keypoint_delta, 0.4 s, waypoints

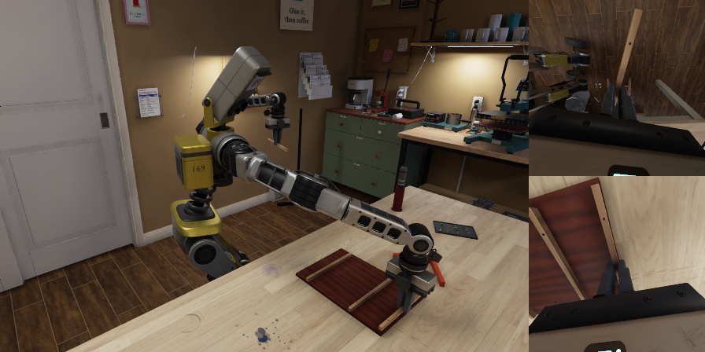R 381 644 700, -1 100 -1, 63 0 -78, 8. L 65 422 1551, 0 100 -1, 92 0 40, 7. Base. Camera 679, 0 36 93, 100 0 0

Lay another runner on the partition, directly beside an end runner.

R500510500505500498500500505 L500500500493500498506500503 B500500500
